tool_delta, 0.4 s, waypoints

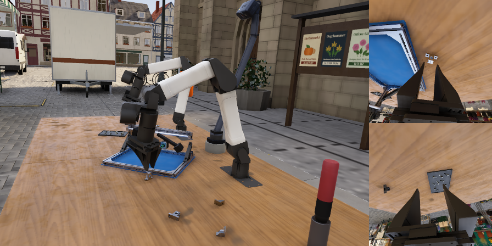R -267 292 1531, -34 94 -3, 6 0 -100, 56. L -103 357 901, -17 97 19, -57 7 -82, 28. Camera 408, 1 21 98, 100 -5 0

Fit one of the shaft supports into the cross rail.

R500500500 L489498503492536505500
